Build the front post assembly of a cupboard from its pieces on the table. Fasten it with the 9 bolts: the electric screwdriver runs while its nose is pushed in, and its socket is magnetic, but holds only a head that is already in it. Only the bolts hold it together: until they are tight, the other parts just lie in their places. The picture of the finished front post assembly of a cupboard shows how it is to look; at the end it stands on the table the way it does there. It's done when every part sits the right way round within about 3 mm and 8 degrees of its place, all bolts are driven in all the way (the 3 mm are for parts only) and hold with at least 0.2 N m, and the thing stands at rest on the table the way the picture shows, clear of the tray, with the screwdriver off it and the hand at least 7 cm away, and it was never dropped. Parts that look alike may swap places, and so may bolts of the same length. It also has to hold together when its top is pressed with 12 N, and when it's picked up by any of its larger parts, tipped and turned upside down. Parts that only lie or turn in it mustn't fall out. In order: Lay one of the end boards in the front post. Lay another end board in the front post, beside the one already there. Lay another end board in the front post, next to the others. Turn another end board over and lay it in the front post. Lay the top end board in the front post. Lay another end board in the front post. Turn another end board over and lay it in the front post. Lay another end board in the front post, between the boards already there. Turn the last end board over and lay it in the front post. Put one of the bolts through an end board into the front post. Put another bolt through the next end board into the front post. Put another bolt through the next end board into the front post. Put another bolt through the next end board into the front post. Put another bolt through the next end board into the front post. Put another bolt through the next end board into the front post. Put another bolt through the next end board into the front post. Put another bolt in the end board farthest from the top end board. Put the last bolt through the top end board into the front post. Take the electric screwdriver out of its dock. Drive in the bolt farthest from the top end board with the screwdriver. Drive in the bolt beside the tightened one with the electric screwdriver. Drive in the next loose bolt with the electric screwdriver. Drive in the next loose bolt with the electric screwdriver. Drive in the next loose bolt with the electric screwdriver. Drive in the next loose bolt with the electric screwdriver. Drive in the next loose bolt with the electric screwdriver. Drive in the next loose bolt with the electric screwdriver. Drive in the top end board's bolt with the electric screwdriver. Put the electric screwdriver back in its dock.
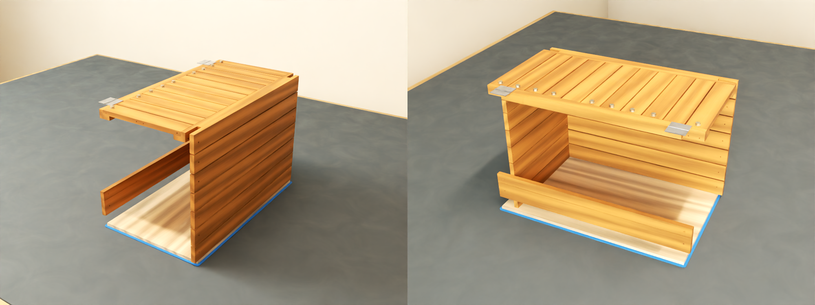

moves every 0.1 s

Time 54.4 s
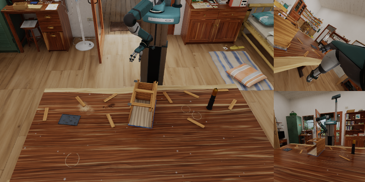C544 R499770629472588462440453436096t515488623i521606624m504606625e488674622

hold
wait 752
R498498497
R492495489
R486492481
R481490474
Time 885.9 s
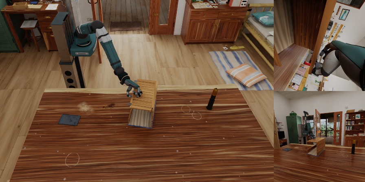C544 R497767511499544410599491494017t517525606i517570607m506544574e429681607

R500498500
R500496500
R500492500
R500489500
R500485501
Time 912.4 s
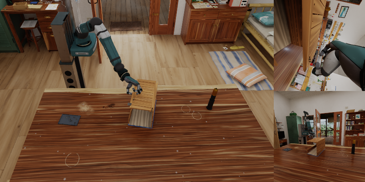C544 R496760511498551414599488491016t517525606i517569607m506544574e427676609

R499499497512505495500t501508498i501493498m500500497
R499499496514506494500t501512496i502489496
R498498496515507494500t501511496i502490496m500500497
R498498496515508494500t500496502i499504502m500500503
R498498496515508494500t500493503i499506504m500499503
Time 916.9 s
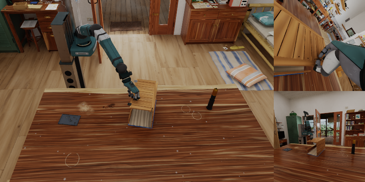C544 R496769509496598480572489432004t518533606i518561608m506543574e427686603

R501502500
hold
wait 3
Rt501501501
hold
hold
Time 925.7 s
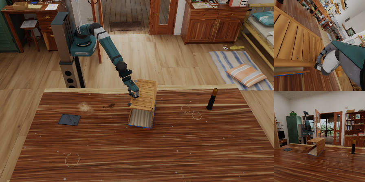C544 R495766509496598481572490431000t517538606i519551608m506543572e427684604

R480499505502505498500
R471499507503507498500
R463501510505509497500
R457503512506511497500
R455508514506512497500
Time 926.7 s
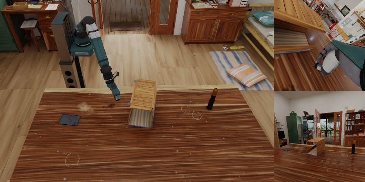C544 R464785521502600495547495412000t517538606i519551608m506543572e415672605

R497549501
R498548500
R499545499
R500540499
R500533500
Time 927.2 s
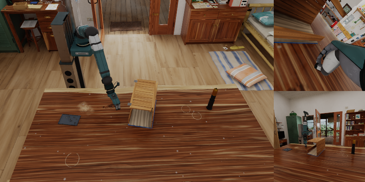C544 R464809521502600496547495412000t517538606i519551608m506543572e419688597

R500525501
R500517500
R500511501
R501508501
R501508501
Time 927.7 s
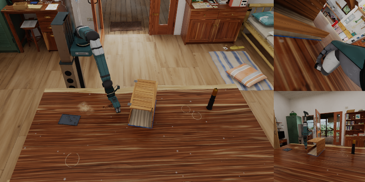C544 R464816521502600495547495412000t517538606i519551608m506543572e421695594

R501508500
R500508500
R499508501
R500508501
R500506500
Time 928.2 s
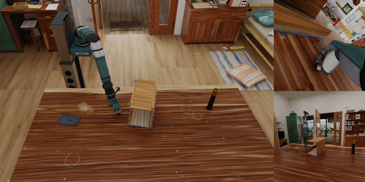C544 R464821521502600495547495412000t517538606i519551608m506543572e421698593

R500503500
hold
hold
hold
hold
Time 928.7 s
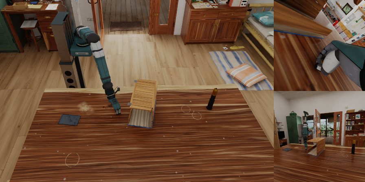C544 R464821521502600495547495412000t517538606i519551608m506543572e421699593

hold
hold
Ri500499500
Rt500499500i500501500
Rt500496500i500504500
Rt500495501i499505500
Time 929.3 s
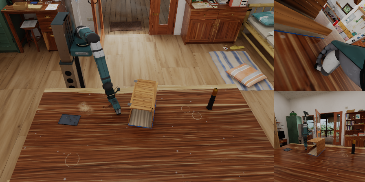C544 R464821521502600495547495412000t517537606i519553608m506543572e421699593

Rt500496500
hold
Rt500497500
hold
Rt500498501
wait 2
R500499500
R500496500t500500501
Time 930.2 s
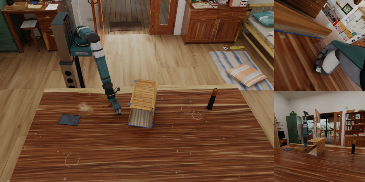C544 R464821521502600495547495412002t517532607i519556608m506543572e421699593

R501493500i500501500
R501489500t500503500i500502500m500500501
R500488500m500500502
R500492500
R500497500
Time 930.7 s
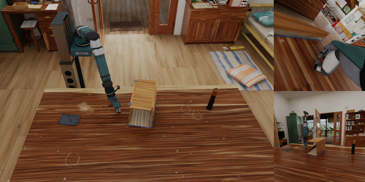C544 R464816521502600495547495412000t517535607i519558608m506543574e421695594

hold
hold
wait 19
R498498499499502498500
R496496499499504497500
R494494499498505496500t500501500
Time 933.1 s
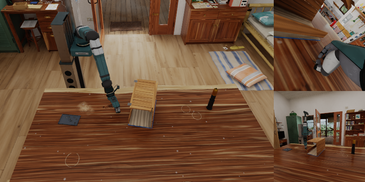C544 R463815521506600494543492410000t517535607i519558608m506543574e420694594

R493493499498505495500
R494494498498505495500
R496495498498504496500
hold
R499499500
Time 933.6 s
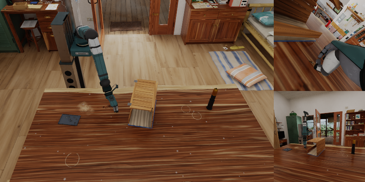C544 R461812520512599490537487408000t518536607i519558608m506543574e418692595

hold
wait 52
R504505502500499500500
R508510504
R508512504500498500500
R506511503
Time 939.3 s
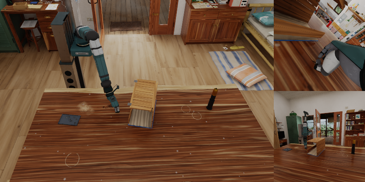C544 R463816521511599491539487409000t518536607i519558608m506543574e420695594

R503509502
R502508501
R501509501
R500508501
R500505500
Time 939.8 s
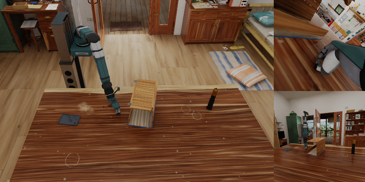C544 R464821522512599491539487409000t518536607i519558608m506543574e421699593

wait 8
Rt500499500
hold
hold
hold
Rt500499501
Rt500503501i500495500
Rt500504501
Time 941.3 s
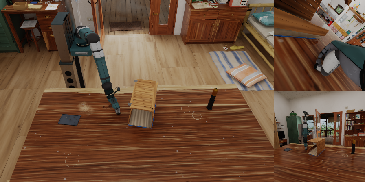C544 R464821522512599491539487409000t518538606i519555608m506543574e421699593

Ri501495500
Rt500503500i501497499
Rt500503500
Rt500500499
Rt500500499i500498499m500500498
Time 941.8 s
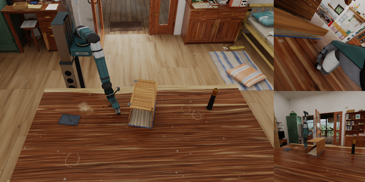C544 R464821522512599491539487409000t518540606i520553608m506543574e421699593

Rm500500497
Rm500500497
Rm500500497
hold
Rm500501498
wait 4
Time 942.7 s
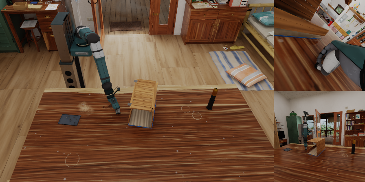C544 R464821521512599491539487409000t517539606i519553608m506544568e421699593

R500499500
R500498500i500499500m500500501
R500496500t501500500
R500494500m500499502
R500493500
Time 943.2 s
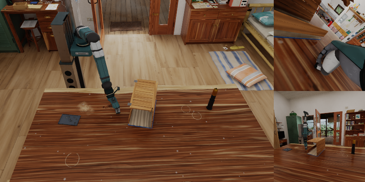C544 R464819522512599491539487409000t518539606i519552608m506543570e421698594

R501493500t500501500m500500502
hold
R500499500
hold
Rm500500501
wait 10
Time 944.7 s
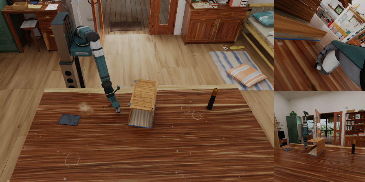C544 R464818521512599491539487409000t518539606i519552608m506544572e421696594

hold
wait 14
R500494500
R501485500
R502475499498498501500
R505467498496495503500
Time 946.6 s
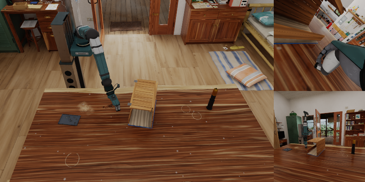C544 R465810521511599489541485410000t518539606i519552608m506544572e420692595

R507459498495493504500
R509451498494492504500
R510448499493491505500
R510450499493491505500
R511452498492491505500
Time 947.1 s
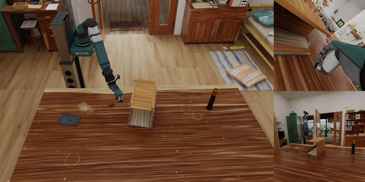C544 R469784520505597478556479420000t518539606i519552608m506544572e418676604

R511452497491490506500
R512457498490489507500
R512465499490489507500
R513474499489489507500
R514481498488489507500
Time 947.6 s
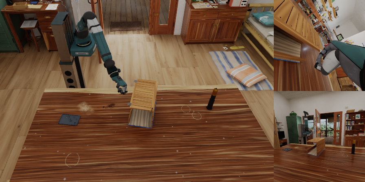C544 R476765518499591460574474438000t518539606i519552608m506544572e417667611

R514488497488489508500
R514492497487489508500
R515496497487489508500
R515499497487490508500
R515501497487490507500
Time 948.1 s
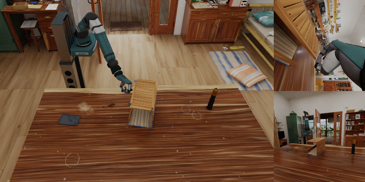C544 R483761515495579439588475461000t518539606i519552608m506544572e420668611

R515502497487490507500
R515502497486490508500
R516502498486491508500
R515502499486491508500
R514501498486492508500
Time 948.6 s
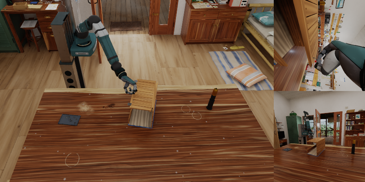C544 R491762513496560420597482482000t518539606i519552608m506544572e424673610

R513501498487493507500
R512501499489494506500
R509502500491495505500
R507503499493497503500
R505506499495498502500
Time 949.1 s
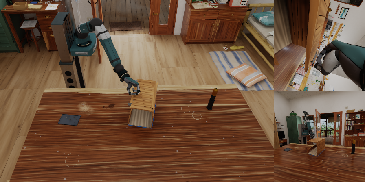C544 R496762511499546411599490493000t518539606i519552608m506544572e427677609

R503509499
R501510500499499501500
R500511501
R500508501
R500503500
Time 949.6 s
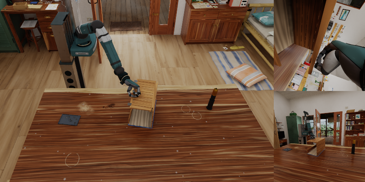C544 R497767511499544410599491495000t518539606i519552608m506544572e429681607

hold
hold
hold
hold
hold
hold
hold
hold
hold
hold
hold
hold
R500500500500500500500
hold
hold
hold
hold
hold
hold
hold
hold
hold
hold
hold
hold
hold
hold
hold
hold
R500501500
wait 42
Rt500498500i500502500
Rt500496500i500504500
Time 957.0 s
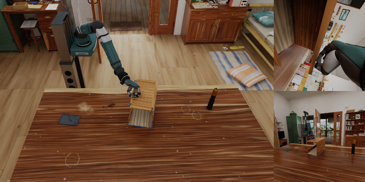C544 R497767511499544410599491494000t518539606i519553608m506544572e429681607

Rt500492500i499510500
Rt499489499i498516500m500500501
Rt499490500m500500502
Rt499493501
Rt500496501
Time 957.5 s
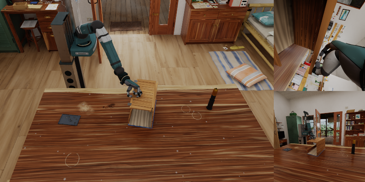C544 R497767511499544410599491494015t517526606i517569608m506544574e429681607

hold
Rt500499500
hold
hold
hold
hold
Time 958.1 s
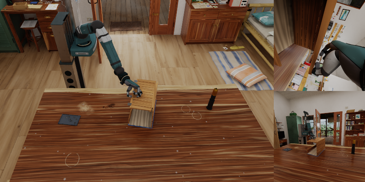C544 R497767511499544410599491494017t517525606i517570608m506544574e429681607

hold
hold
hold
hold
hold
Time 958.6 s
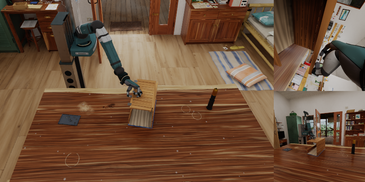C544 R497767511499544410599491494017t517525606i517570608m506544574e429681607

hold
hold
hold
hold
hold
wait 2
